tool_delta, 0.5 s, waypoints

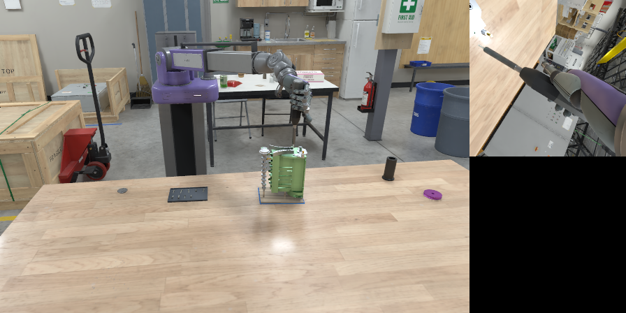R 173 297 971, -41 42 -81, 91 13 -40, 0, tips 66 96 79, 21 45 89, 5 36 83, -11 32 78, -27 40 74. Base. Camera 659, -1 42 91, 100 1 0

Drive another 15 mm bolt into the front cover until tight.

R524518499497501493500t499499501i500498496m500499494r500499495l500500499 B500500500
